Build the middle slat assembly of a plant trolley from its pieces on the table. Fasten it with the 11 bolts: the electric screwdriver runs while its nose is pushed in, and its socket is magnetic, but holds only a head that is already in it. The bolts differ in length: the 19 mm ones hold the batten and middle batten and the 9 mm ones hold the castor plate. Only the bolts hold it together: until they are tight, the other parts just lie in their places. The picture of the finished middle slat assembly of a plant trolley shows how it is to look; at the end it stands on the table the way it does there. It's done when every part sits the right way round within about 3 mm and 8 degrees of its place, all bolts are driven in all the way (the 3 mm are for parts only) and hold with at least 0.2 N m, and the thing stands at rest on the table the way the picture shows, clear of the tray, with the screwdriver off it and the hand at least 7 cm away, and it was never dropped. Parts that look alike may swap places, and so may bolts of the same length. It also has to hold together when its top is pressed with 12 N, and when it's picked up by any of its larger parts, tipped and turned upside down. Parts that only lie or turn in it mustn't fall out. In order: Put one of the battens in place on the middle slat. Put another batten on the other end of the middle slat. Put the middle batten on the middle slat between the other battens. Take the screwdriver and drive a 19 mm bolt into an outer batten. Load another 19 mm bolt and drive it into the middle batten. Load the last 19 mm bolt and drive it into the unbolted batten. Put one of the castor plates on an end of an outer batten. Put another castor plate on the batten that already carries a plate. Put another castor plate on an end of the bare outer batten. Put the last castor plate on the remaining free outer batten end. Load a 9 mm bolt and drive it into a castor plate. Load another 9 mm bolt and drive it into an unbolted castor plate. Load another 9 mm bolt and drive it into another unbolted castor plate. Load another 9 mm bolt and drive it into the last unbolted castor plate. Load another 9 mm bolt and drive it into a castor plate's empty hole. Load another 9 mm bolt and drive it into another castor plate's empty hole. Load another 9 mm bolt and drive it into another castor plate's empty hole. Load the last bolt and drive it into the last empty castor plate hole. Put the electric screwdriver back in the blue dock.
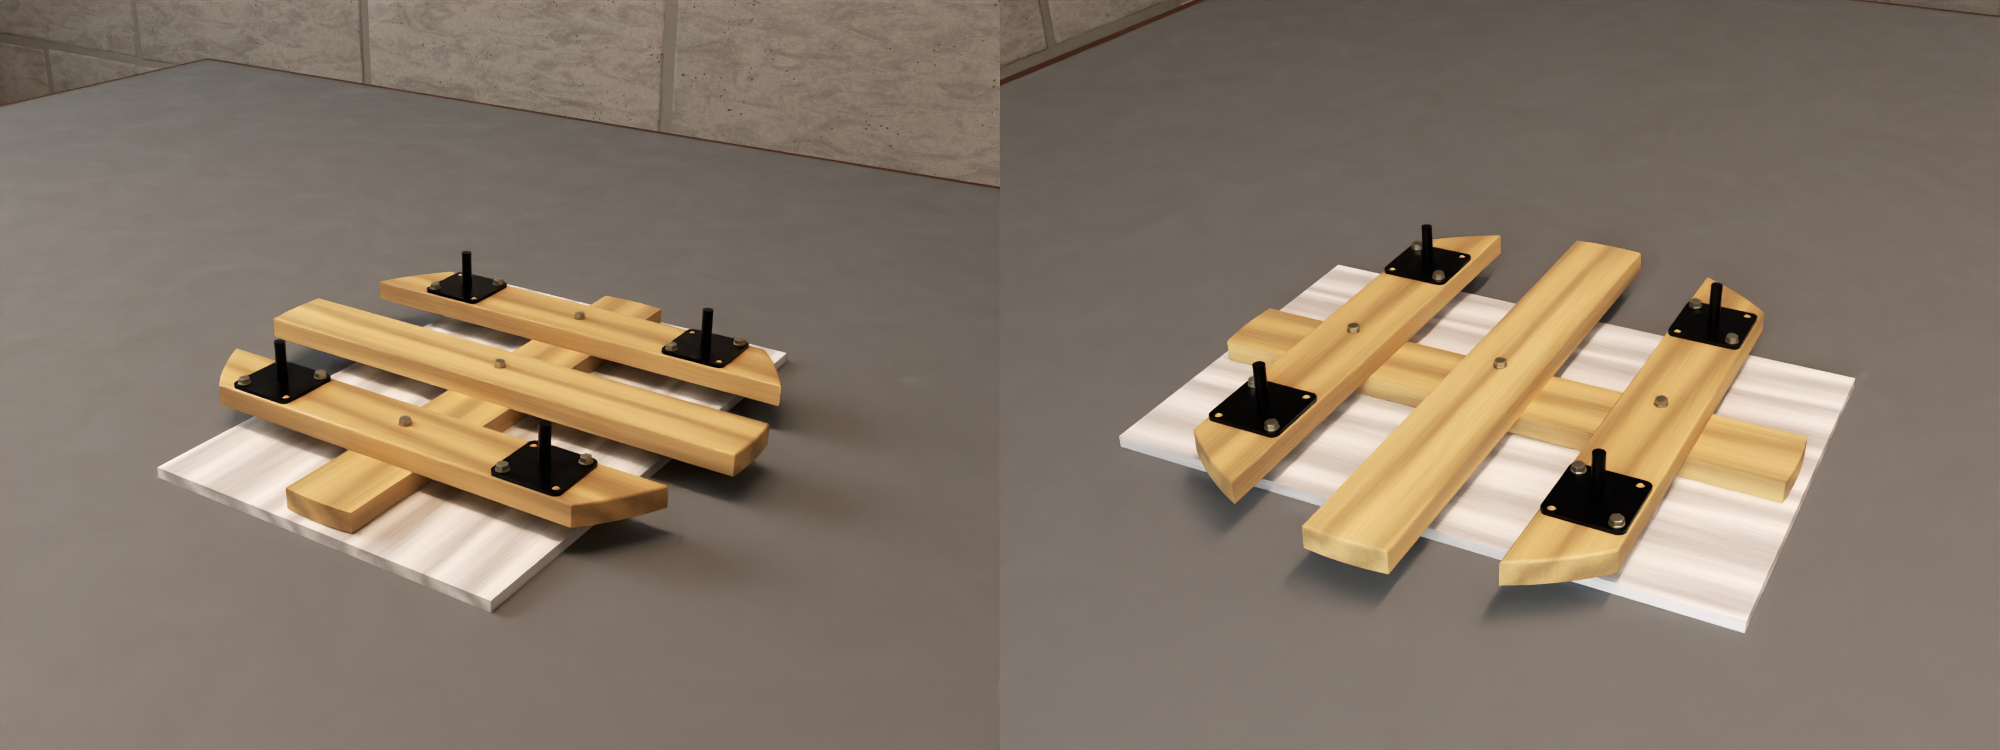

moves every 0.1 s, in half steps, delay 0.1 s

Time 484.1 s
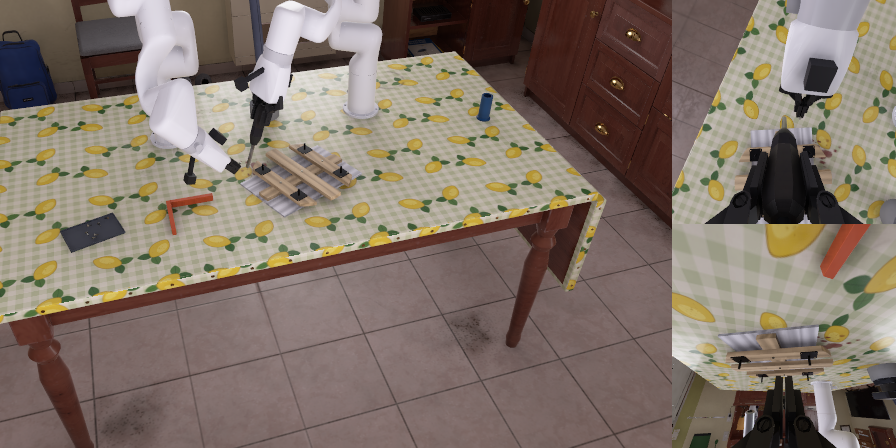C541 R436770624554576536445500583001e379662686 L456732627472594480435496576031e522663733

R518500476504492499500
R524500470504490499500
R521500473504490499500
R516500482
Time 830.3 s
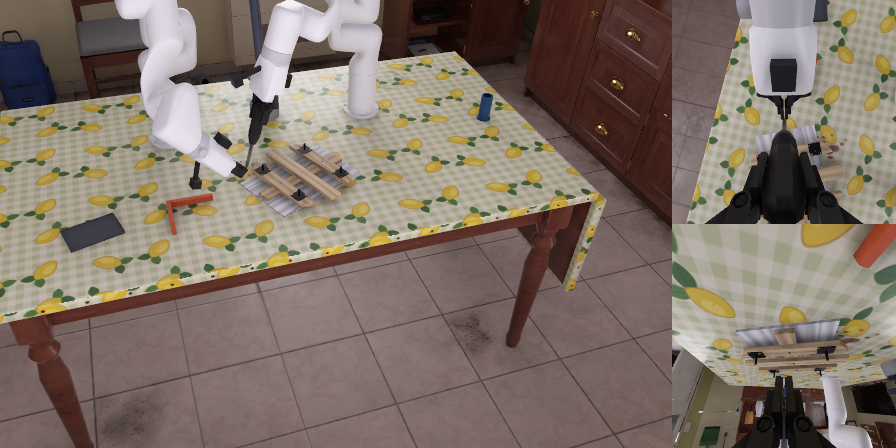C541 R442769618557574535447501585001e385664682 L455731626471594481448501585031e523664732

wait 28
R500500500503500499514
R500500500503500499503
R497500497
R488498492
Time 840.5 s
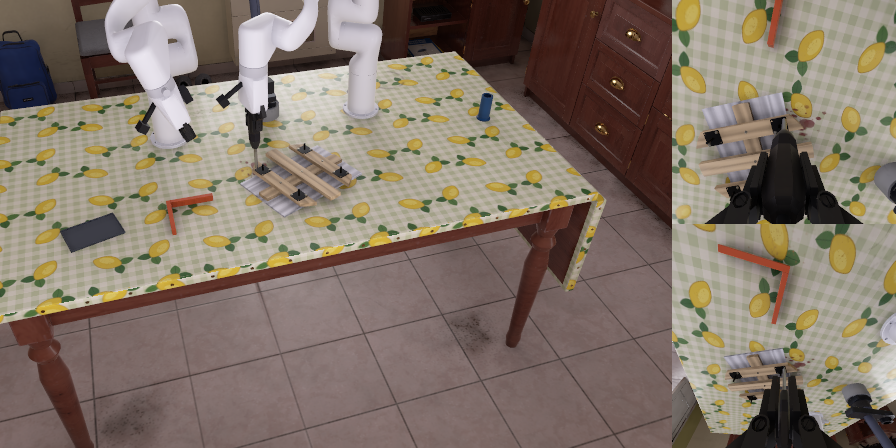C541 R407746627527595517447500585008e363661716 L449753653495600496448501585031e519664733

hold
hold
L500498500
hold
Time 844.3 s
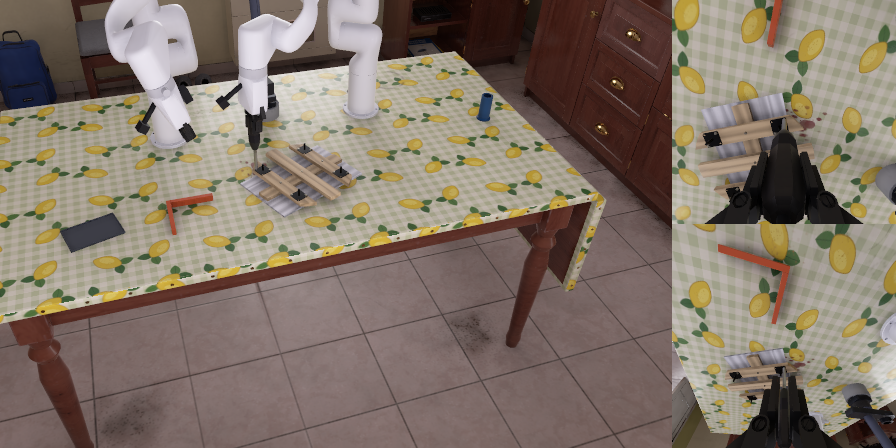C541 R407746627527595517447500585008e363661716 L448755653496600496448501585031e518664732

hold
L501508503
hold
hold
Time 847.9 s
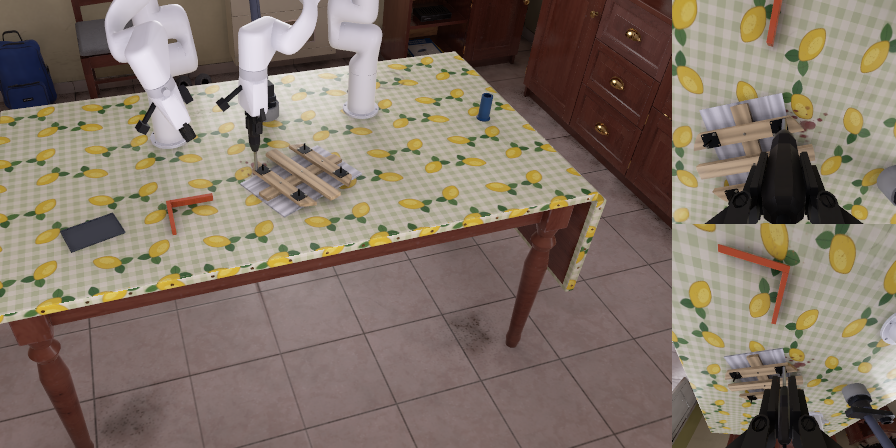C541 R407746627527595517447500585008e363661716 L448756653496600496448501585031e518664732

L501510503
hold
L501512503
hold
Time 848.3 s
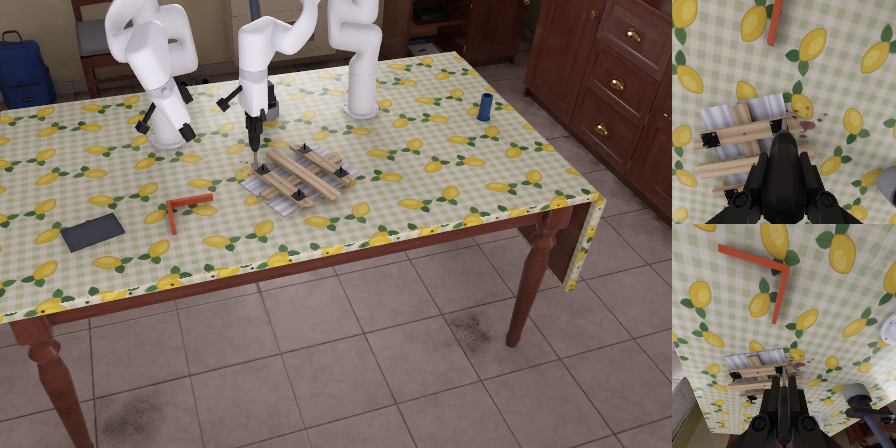C541 R407746627527595517447500585008e363661716 L448756653496600496448501585031e518664732

hold
hold
hold
hold
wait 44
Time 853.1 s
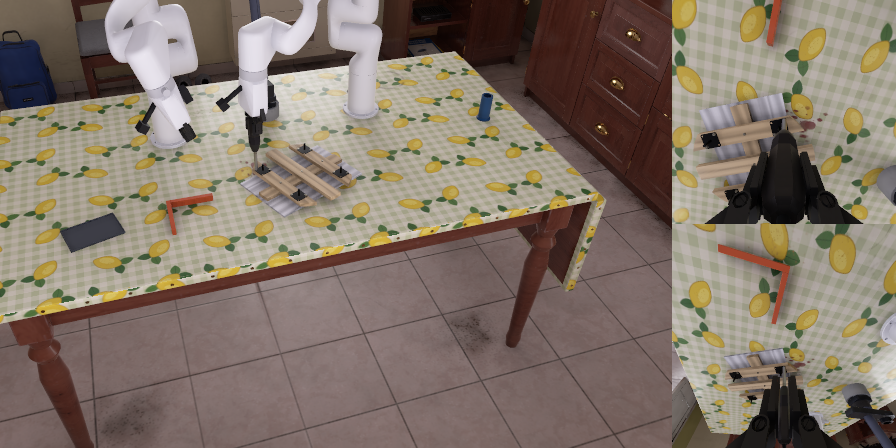C541 R407746627527595517447500585008e363661716 L448756653496600496448501585031e518664732

hold
hold
hold
hold
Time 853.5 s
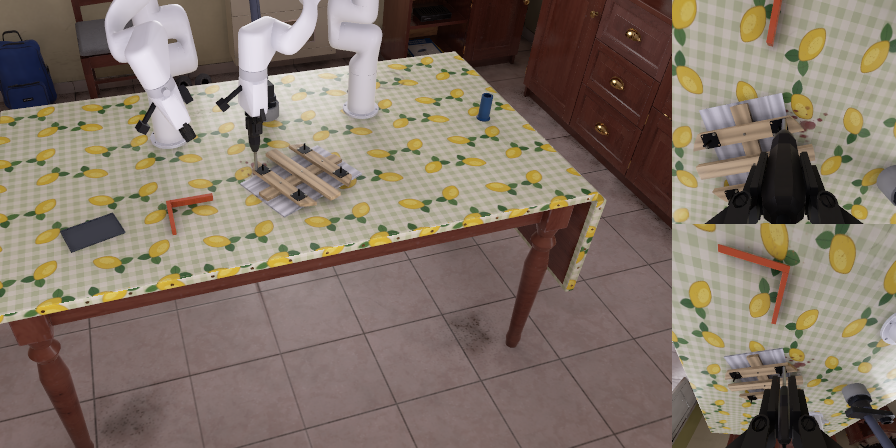C541 R407746627527595517447500585008e363661716 L448756653496600496448501585031e518664732

hold
hold
hold
hold
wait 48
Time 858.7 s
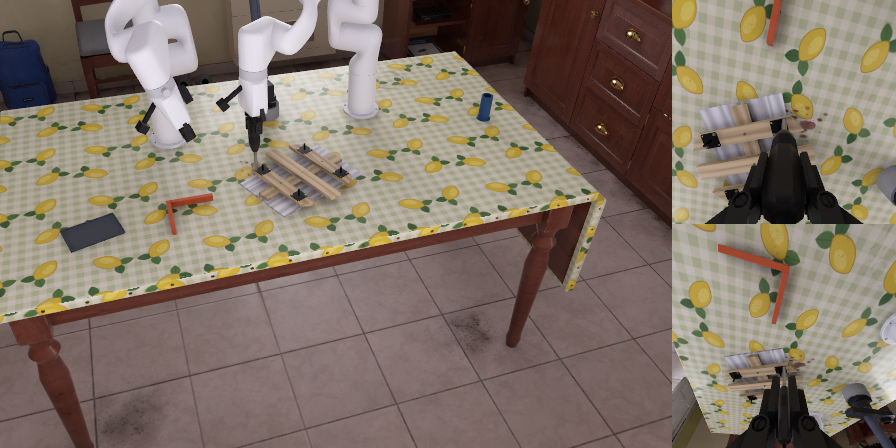C541 R407746627527595517447500585008e363661716 L448756653496600496448501585031e518664732

hold
hold
hold
hold
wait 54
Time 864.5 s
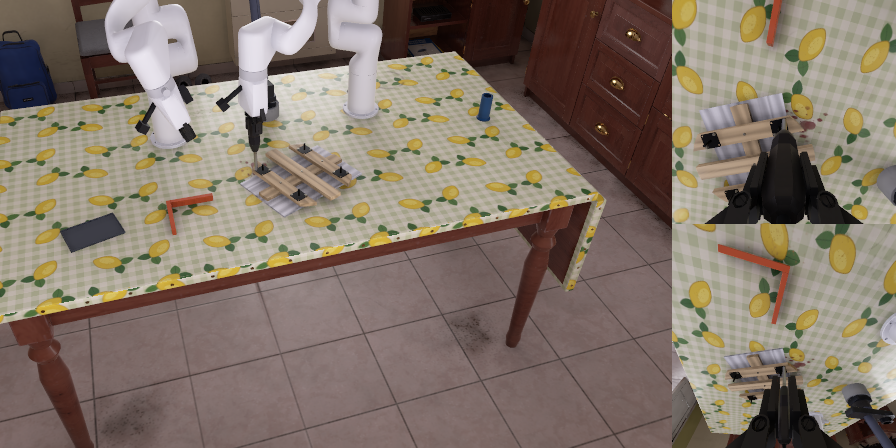C541 R407746627527595517447500585008e363661716 L448756653496600496448501585031e518664732

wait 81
L503510505500500500500
L510508516497500503500
L517506526492500506500
L521506534487500508500
L520508538485500508500
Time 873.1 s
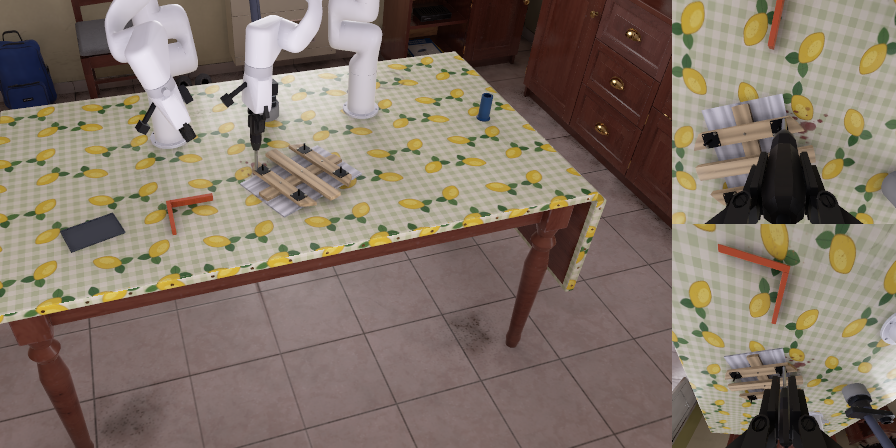C541 R407746627528595517447500585008e363661716 L451756656490599488448505585031e521661741

L522512538484500510500
L522514538484502512500
L521514534484500512500
L516512530484500510500
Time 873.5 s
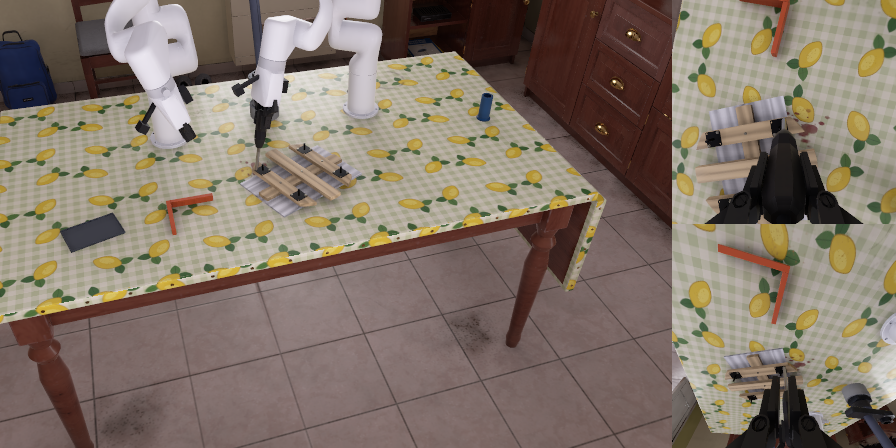C541 R407746627528595517447500585008e363661716 L454757662479594472447513584031e525660755

L512508523487500507500
L507500513492500506500
L503486505
L506470502
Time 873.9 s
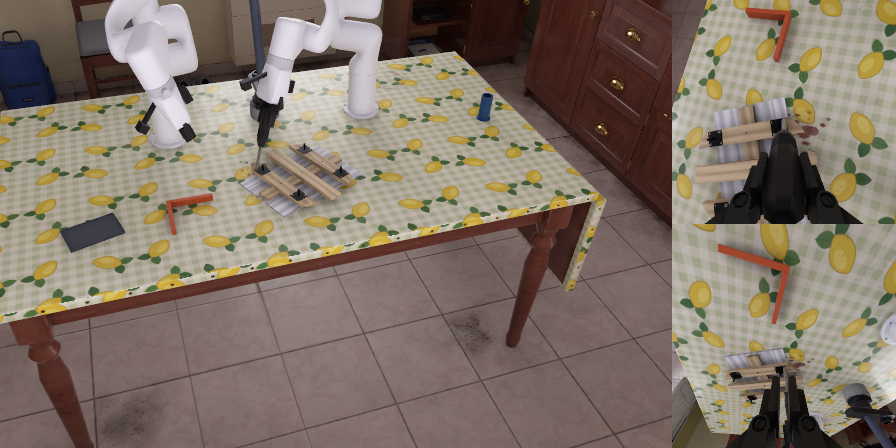C541 R407746627527595517447500585008e363661716 L456758665475590465446517582031e526660761

L517444499502496501500
L543438503505488504500
L573450506509478505500
L599476512513472506500
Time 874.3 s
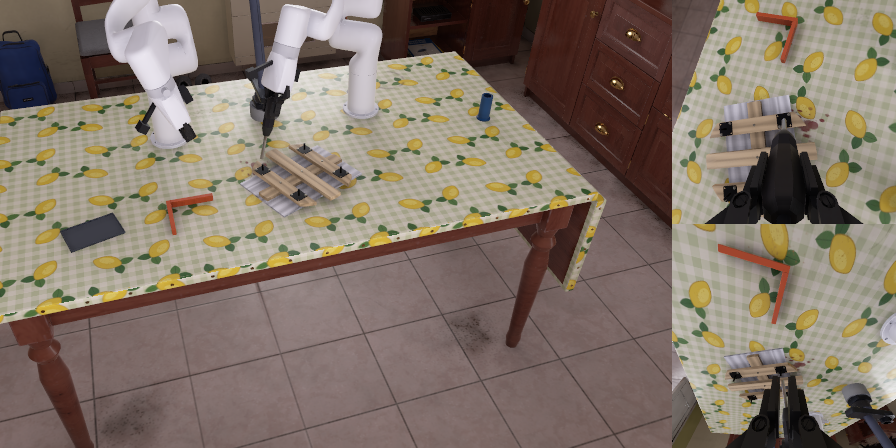C541 R407746627528595517447500585008e363661716 L462748666475591466441514580031e529661768

L613486512513466506500
L613484512513466506500
L612488512513466506500
L616488511513466506500
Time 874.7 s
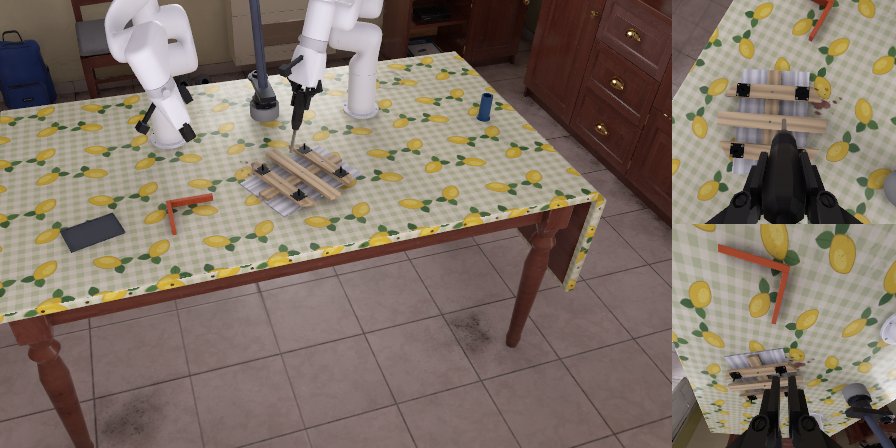C541 R407746627528595517447500585008e363661716 L484745669479593469424504565031e534664781

L615488513513466504500
L613486512513466504500
L613488514513464504500
L614488517511464504500
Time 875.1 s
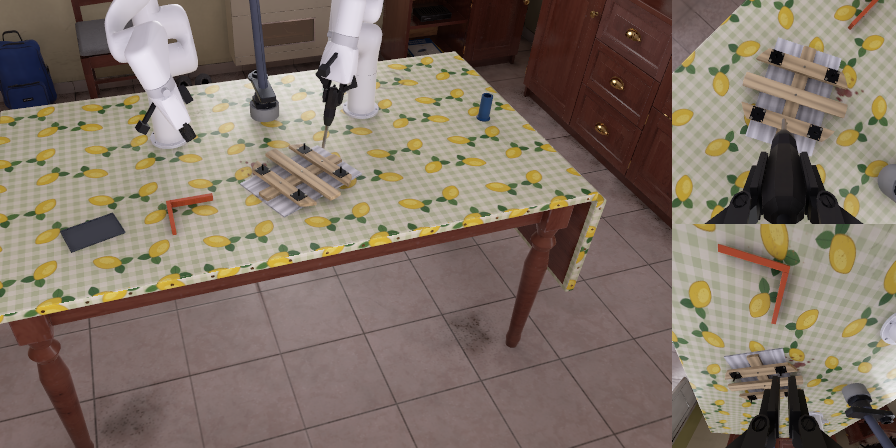C541 R407746627528595517447500585008e363661716 L510742672482595474410495542031e533670792

L613488521511464504500
L612488524511464504500
L611486526512464502500
L612486531510464501500
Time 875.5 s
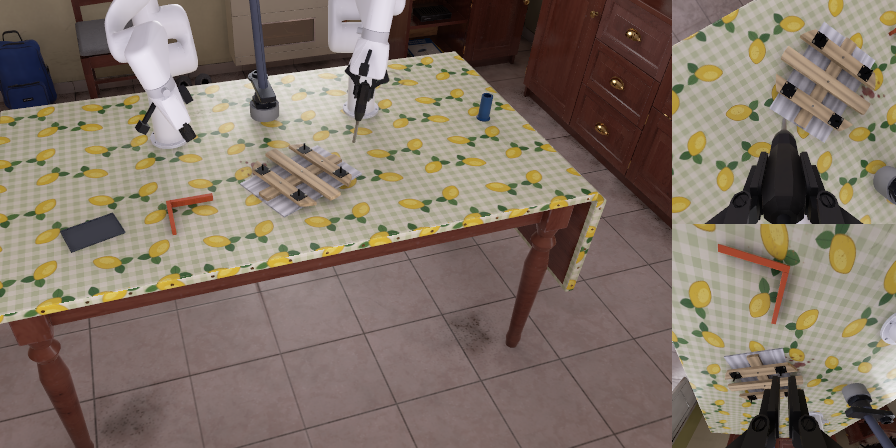C541 R407746627528595517447500585008e363661716 L529740676485596477403490521031e529671795

L609486534510464501500
L607488540510464501500
L606486542510464501500
L605488545510464501500
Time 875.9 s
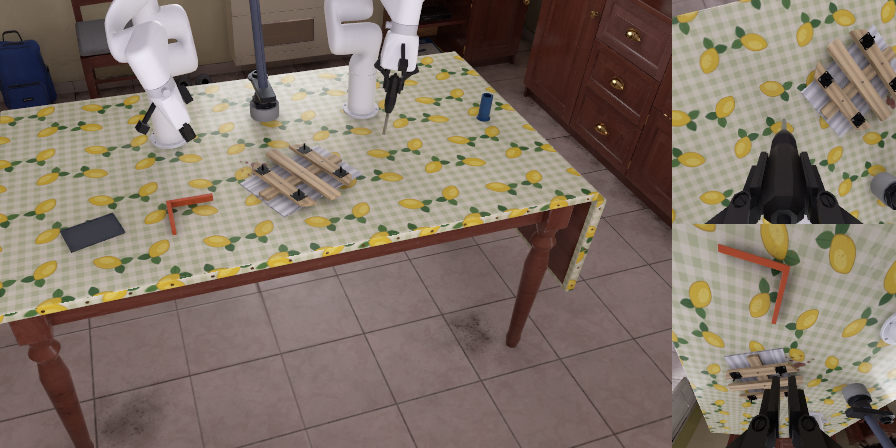C541 R407746627528595517447500585008e363661716 L553738684490598481401488493031e522672796

L606488550510462501500
L600488554511464499500
L599486558509464499500
L597486559509464499500
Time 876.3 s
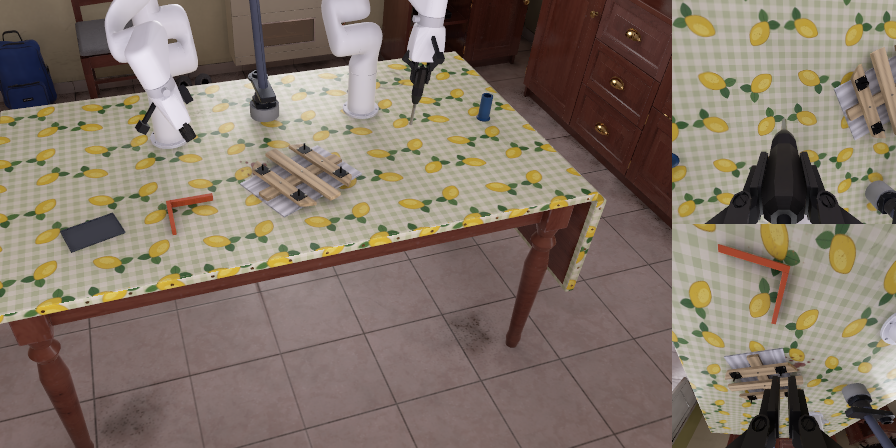C541 R407746627528595517447500585008e363661716 L574735695493599486406489467031e518671792

L595488563507464498500
L591488564507466498500
L590488568507466498500
L589486570507466498500
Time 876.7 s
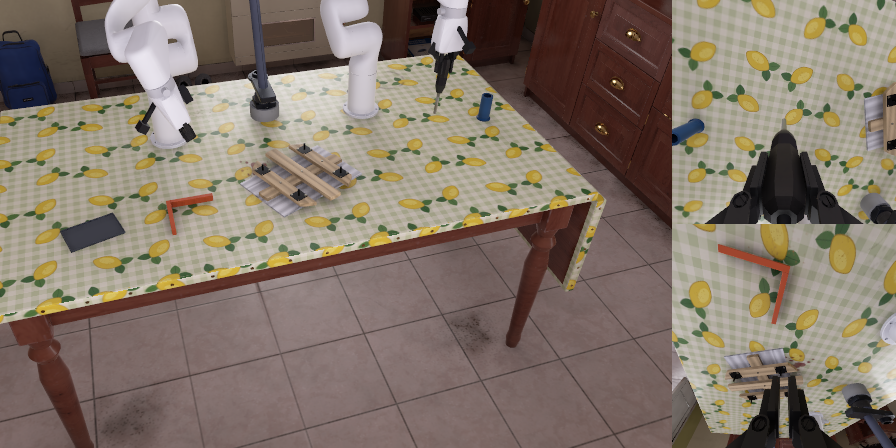C541 R407746627527595517447500585008e363661716 L591733707497599489416491447031e516669789

L587488571507466498500
L587488571507466498500
L584488572507468498500
L586488573505466497500
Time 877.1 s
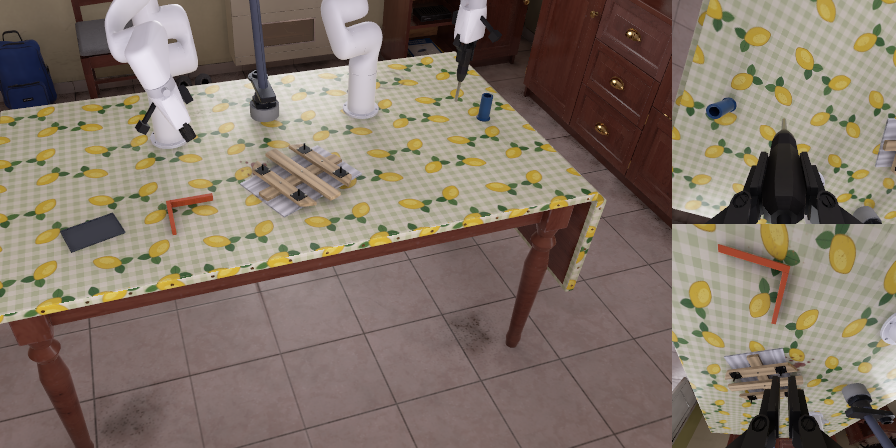C541 R407746627527595517447500585008e363661716 L610731724500600493433495426031e518665780

L586488573506466495500
L586488573506466495500
L584490568504468495500
L578500564504470495500
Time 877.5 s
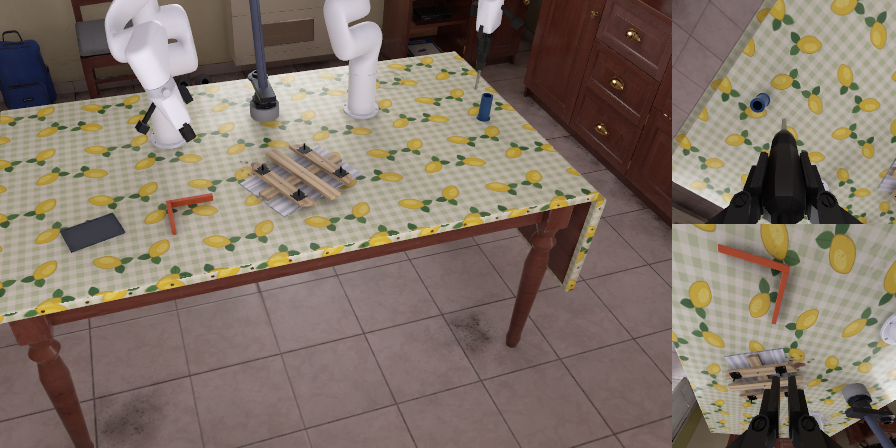C541 R407746627527595517447500585008e363661716 L628729738503600497452499412031e524662772

L555520546503478497500
L533536527503486497500
L515538511501494498500
L504526501
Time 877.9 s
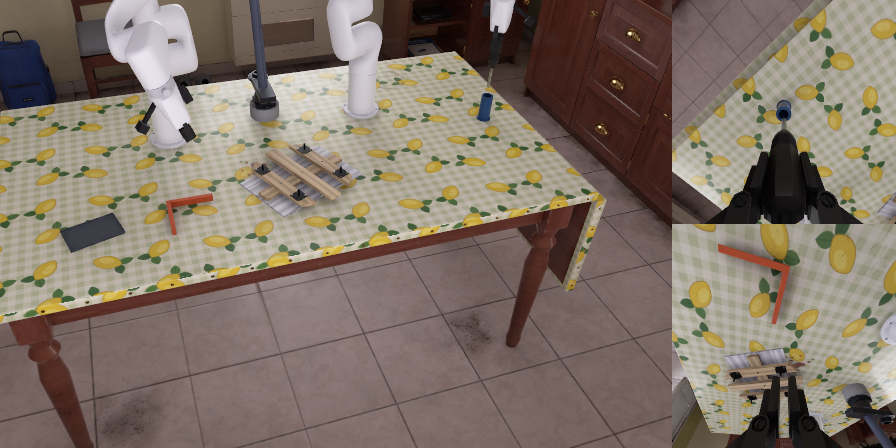C541 R407746627527595517447500585008e363661716 L636734745505600499463501407031e529661768

L500514500
hold
L498502499
hold
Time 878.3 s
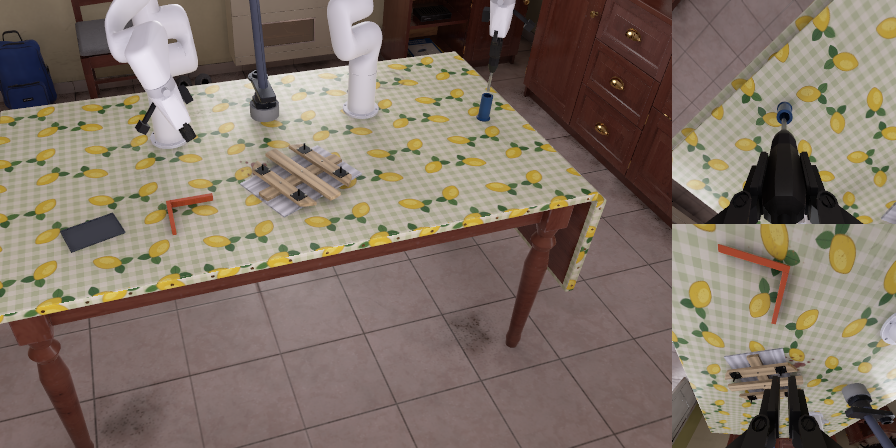C541 R407746627527595517447500585008e363661716 L636737745505600499463501407031e530661767

hold
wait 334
L501498498
L497496489
L491496476
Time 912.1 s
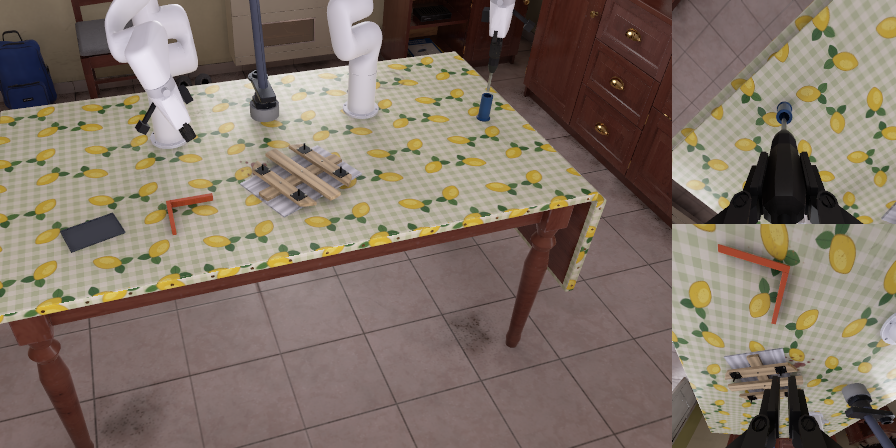C541 R407746627527595517447500585008e363661716 L636737745505600499463501407031e529661767

L478492451
L463492430
L451486407
L447486402
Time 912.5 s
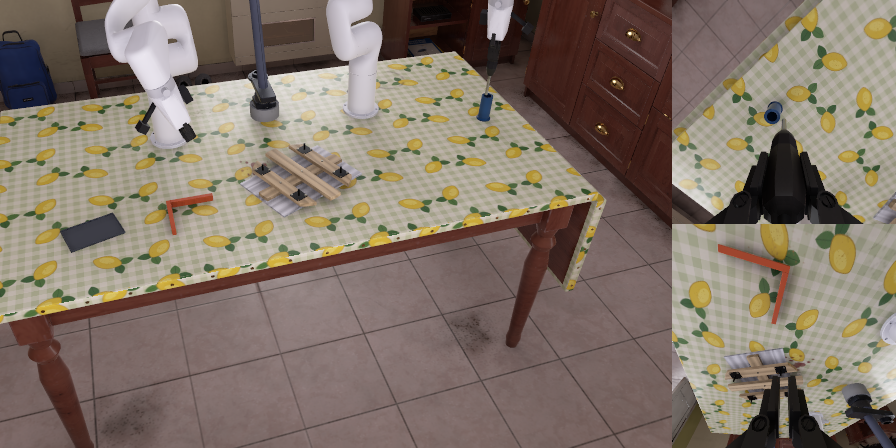C541 R407746627527595517447500585008e363661716 L631736734506600499463501407031e527661769

L444482399
L443484401
L443484401
L443486401
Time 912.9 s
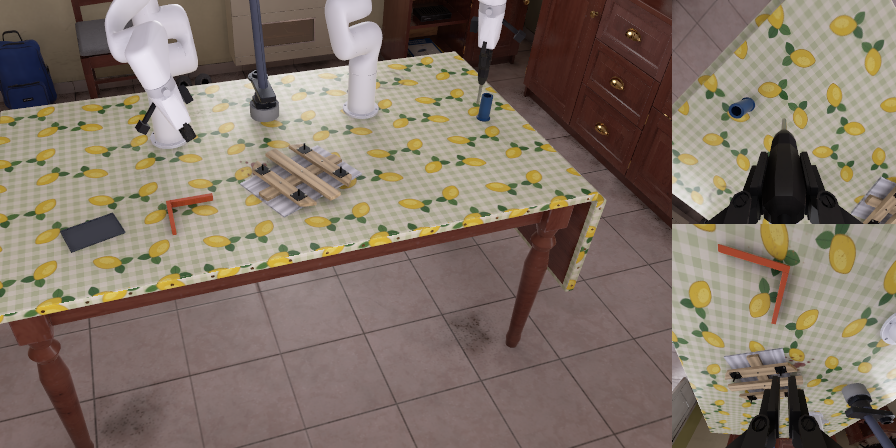C541 R407746627527595517447500585008e363661716 L621733716506600499463501407031e525661770

L441488400
L439488401
L432490401
L427490406
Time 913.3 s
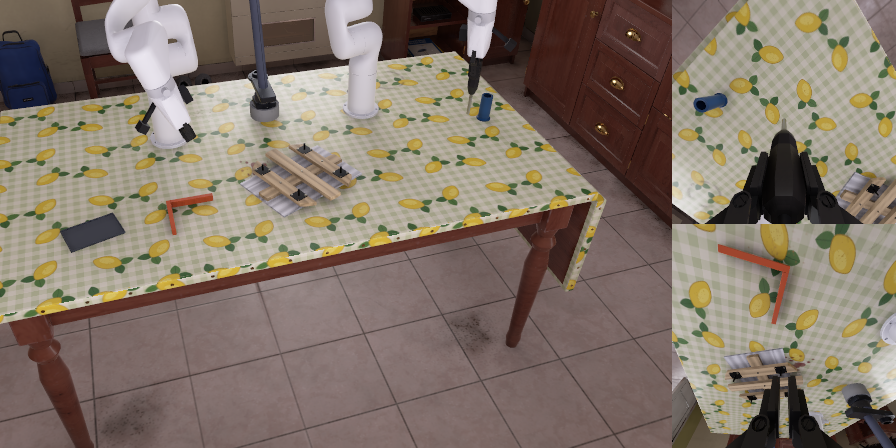C541 R407746627527595517447500585008e363661716 L607731693506600499463501407031e526660766

L424492409
L426494416
L423496417
L419494418
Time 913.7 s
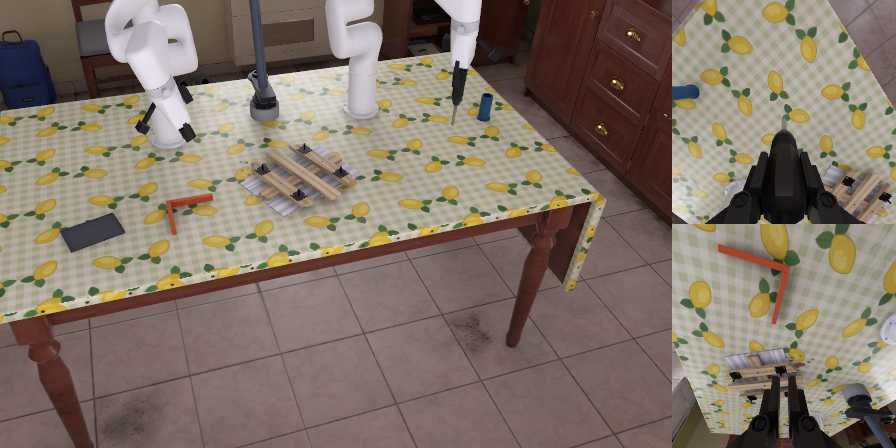C541 R407746627527595517447500585008e363661716 L594730677506600499463502407031e527660764

L414494425
L414496433
L410500439
L403504441
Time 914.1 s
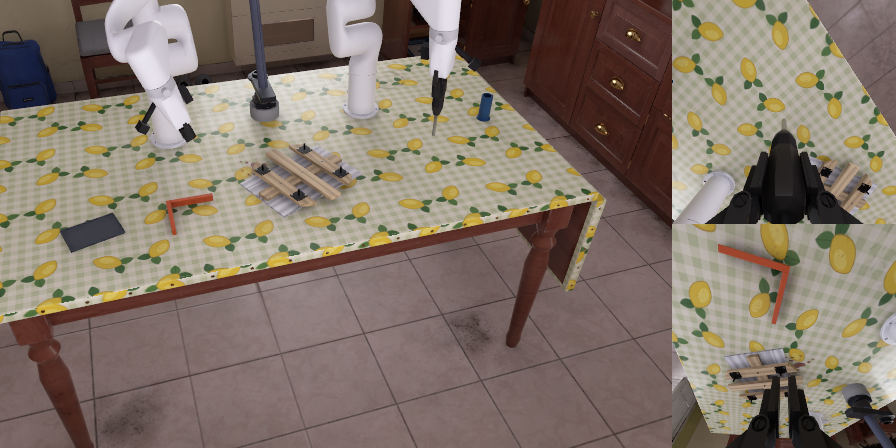C541 R407746627527595517447500585008e363661716 L577729662506600499463501407031e528660759

L397506447
L391508453
L384510468
L386510483499500502500
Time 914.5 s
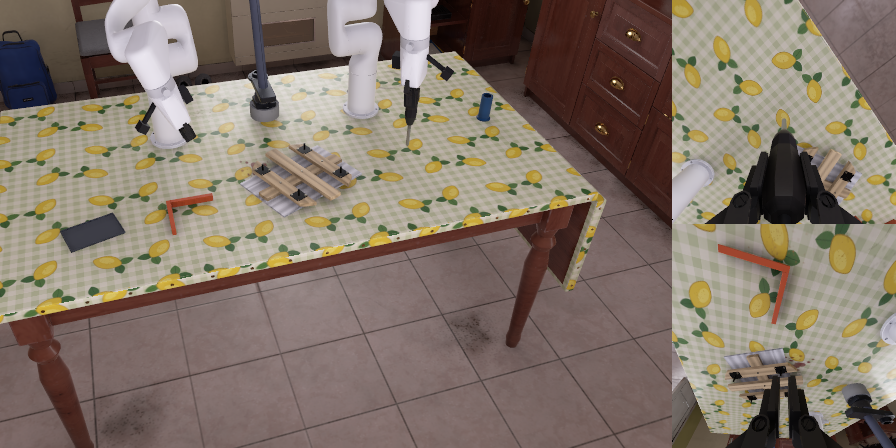C541 R407746627527595517447500585008e363661716 L555731650506600499463502407031e528660755

L380512494
L388514503
L387516507
L382516507
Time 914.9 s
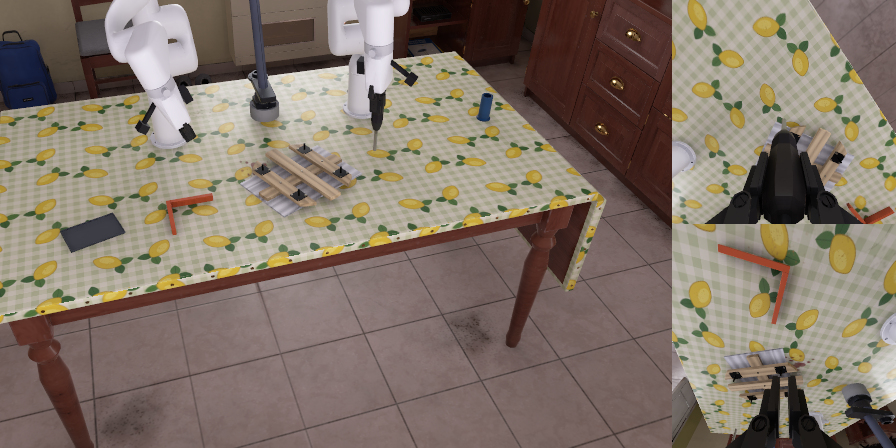C541 R407746627527595517447500585008e363661716 L529734649506600499463501407031e526660756

L389516507
L389520507
L389518507
L384518508
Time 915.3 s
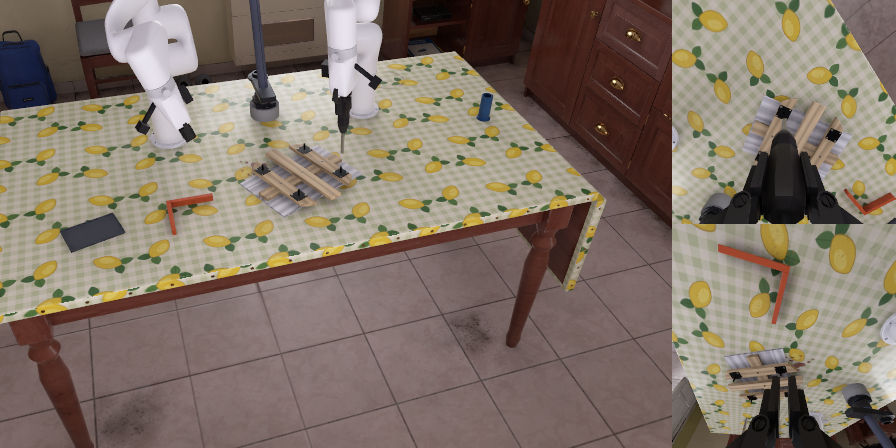C541 R407746627527595517447500585008e363661716 L509737650506600499463501407031e525660755

L388520509
L403530508
L430544503
L460550502
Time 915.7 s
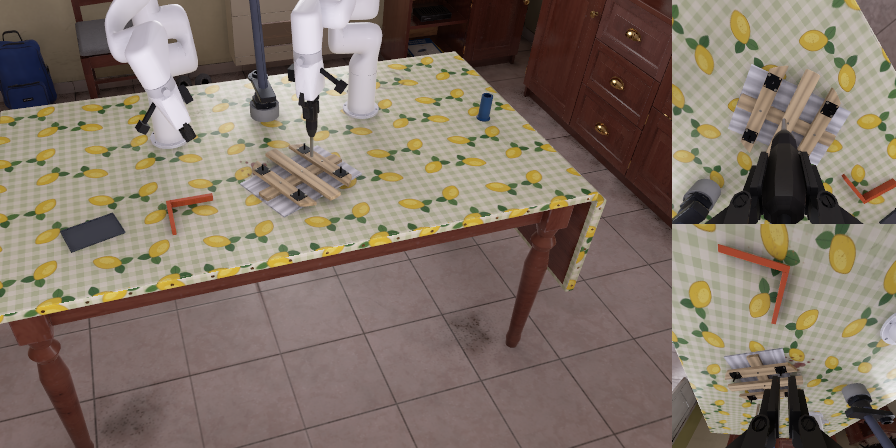C541 R407746627527595517447500585008e363661716 L486743652506600499463501407031e524660749

L487546500
L497530501
L503514499
L504508499
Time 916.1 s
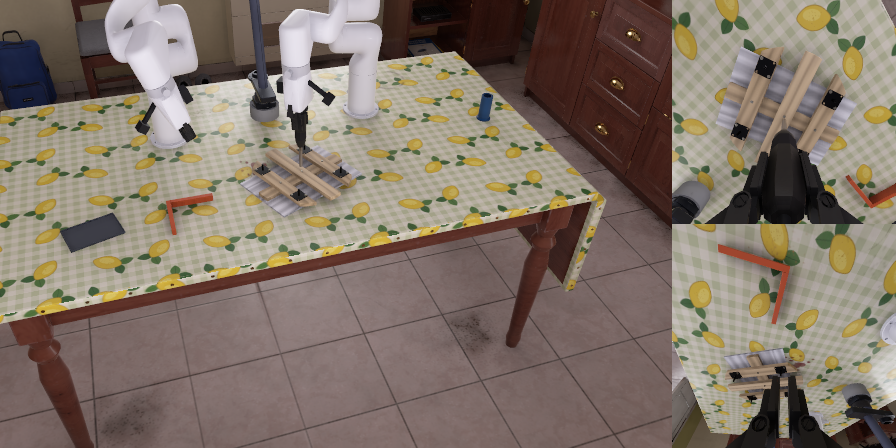C541 R407746627527595517447500585008e363661716 L481752652506600499463501407031e524661744

hold
hold
L500498500
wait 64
L500500500
L501506498
